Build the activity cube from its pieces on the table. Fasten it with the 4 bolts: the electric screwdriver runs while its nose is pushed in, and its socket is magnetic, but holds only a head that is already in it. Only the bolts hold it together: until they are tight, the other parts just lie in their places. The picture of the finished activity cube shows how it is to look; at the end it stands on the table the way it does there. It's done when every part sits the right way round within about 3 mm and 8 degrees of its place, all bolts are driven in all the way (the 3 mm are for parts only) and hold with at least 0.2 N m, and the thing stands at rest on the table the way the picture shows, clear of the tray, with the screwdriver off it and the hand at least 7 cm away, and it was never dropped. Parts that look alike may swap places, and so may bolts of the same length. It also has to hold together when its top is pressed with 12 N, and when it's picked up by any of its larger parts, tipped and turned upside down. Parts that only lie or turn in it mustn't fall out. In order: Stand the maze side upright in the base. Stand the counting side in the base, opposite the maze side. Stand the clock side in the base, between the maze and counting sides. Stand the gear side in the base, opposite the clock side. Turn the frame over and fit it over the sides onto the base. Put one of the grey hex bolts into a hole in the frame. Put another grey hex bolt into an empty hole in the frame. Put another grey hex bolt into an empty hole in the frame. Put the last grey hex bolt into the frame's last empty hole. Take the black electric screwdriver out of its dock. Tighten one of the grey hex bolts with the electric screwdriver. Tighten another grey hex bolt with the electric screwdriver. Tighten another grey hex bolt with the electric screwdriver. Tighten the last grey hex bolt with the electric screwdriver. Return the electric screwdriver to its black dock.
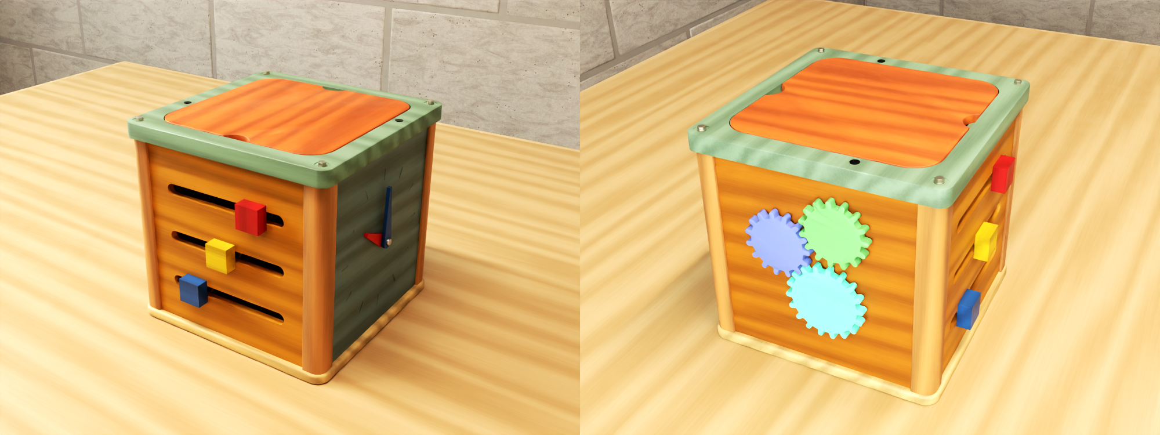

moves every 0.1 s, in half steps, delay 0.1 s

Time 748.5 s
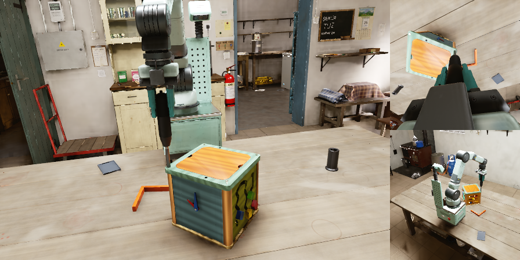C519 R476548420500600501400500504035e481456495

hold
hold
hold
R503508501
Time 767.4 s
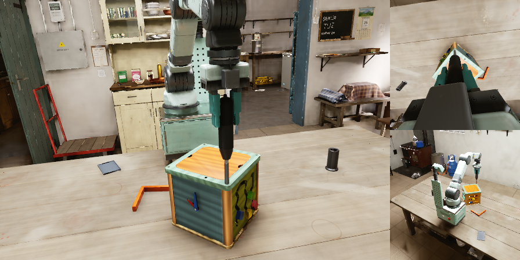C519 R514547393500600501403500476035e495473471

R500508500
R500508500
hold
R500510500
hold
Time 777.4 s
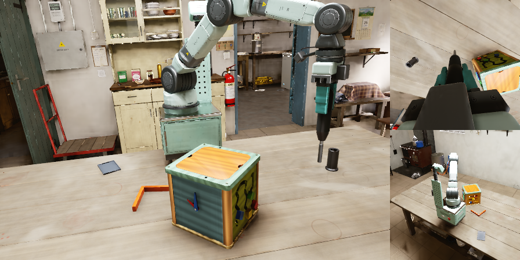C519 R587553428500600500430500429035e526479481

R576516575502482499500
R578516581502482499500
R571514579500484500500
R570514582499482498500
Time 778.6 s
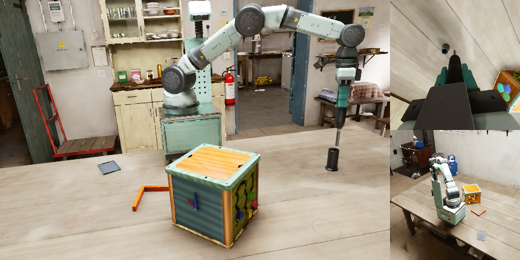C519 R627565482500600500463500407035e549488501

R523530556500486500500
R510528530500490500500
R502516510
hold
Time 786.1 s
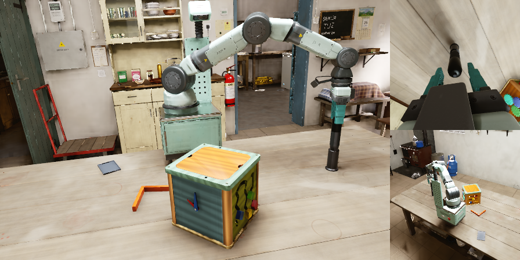C519 R631581492499600499473499404060e555494506

R501426502
R500450500
R498476501
R500492500
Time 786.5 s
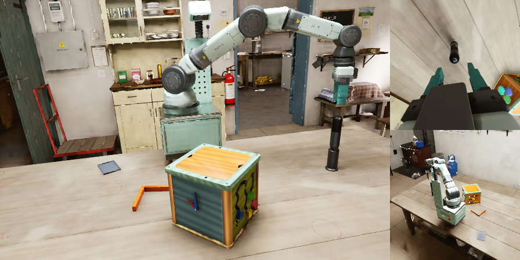C519 R631564492499600499473499404060e552488507

hold
hold
hold
hold
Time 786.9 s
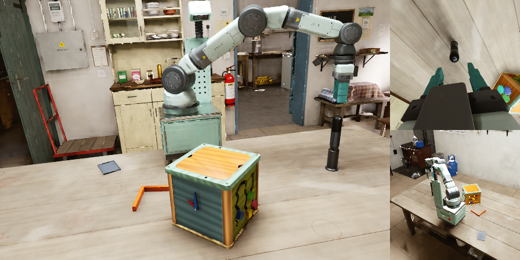C519 R631563492499600499473499404060e552488507

hold
hold
hold
hold
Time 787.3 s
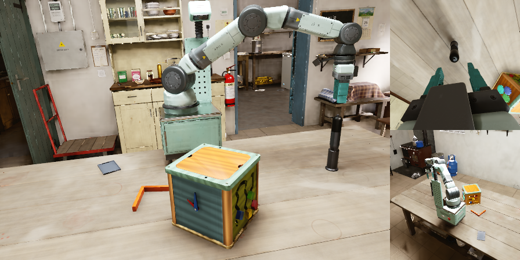C519 R631563492499600499473499404060e552488507

done
